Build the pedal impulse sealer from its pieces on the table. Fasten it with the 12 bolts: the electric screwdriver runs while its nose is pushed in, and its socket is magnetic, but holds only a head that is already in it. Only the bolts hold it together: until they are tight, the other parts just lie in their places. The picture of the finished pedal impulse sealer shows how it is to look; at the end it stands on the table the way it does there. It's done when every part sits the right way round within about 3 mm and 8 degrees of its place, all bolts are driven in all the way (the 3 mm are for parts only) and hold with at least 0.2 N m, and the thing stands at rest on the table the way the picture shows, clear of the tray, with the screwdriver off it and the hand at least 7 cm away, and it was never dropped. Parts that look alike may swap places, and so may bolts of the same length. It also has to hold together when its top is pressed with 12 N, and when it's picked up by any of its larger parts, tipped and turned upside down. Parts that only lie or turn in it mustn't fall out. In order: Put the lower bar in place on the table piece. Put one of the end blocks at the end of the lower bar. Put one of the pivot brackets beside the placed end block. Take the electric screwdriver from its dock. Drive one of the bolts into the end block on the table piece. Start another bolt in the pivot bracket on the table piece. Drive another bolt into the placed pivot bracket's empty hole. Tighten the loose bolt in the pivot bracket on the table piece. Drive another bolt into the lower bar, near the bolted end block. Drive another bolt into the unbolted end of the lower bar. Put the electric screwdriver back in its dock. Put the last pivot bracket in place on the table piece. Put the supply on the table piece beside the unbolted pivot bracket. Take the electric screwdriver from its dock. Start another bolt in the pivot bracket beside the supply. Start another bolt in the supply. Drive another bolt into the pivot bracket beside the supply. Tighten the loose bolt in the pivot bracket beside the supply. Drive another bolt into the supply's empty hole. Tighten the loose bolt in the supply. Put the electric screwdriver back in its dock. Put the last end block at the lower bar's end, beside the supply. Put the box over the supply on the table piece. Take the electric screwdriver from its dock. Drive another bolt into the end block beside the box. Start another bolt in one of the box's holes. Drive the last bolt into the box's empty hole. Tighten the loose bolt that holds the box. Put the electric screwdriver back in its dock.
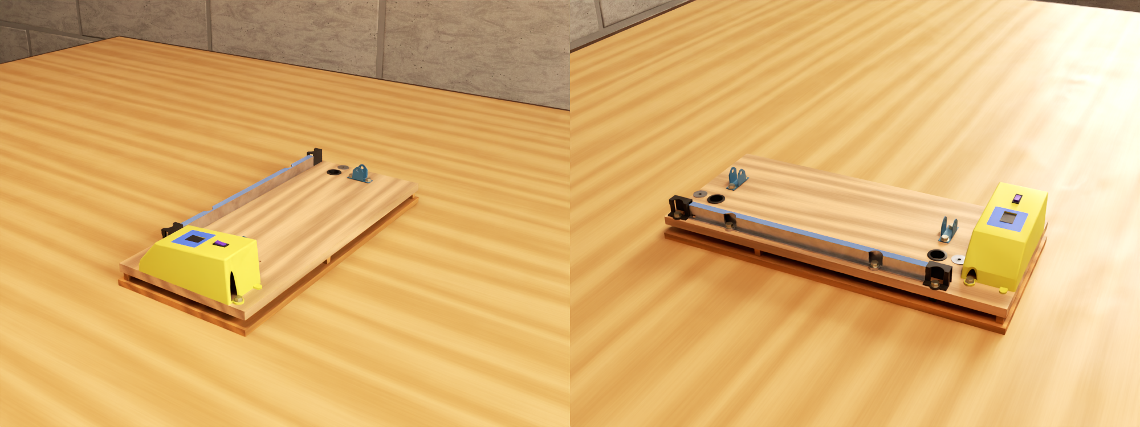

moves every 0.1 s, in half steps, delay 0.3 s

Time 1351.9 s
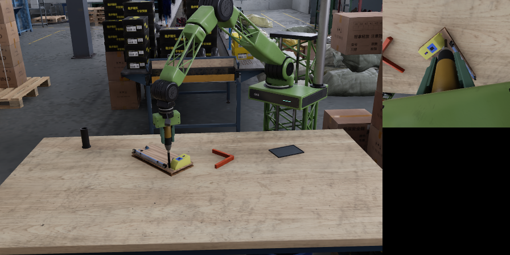C521 R469676649502600505407503464034e528536709

R486500488510500490500
R486500488510500490500
R486500488508500491500
R488502489508500491500
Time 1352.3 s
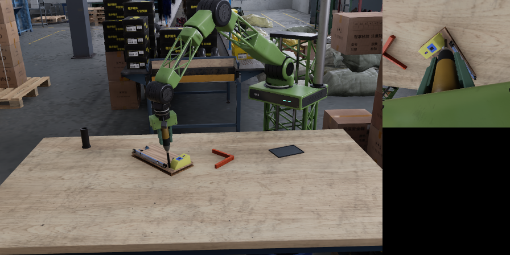C521 R467676647509599511407513464034e525543706

R490502493508500491500
R490502493508500491500
R491502492507500493500
R491500492507500493500
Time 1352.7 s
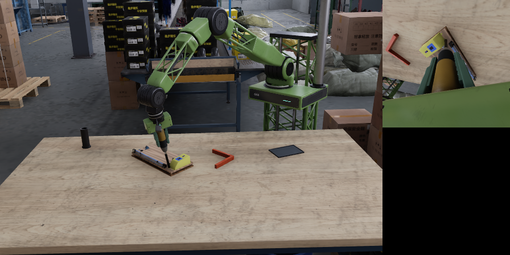C521 R464677645518597519409523466034e521552702

R491500492506500492500
R490502490506500492500
R491502492507500493500
R493500493506500495500
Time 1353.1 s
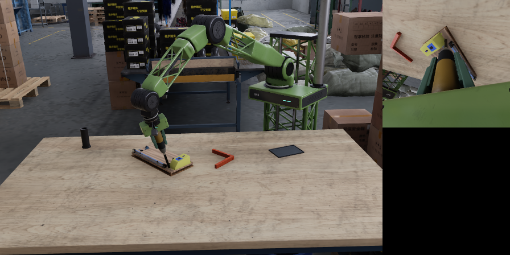C521 R462677643524594525411531468034e518560700

R495496494503500495500
R495492497
R495492497
R498488499499500502500
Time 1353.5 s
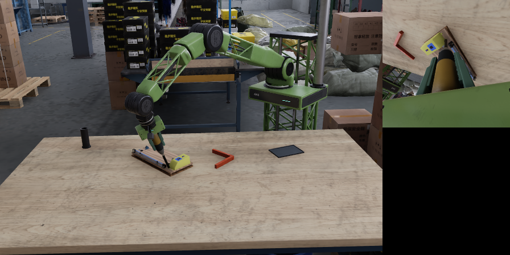C521 R461677642528592528412536469034e516568698

R500480500
R500466500499500502500
R503452502496494502500
R513436506493486503500
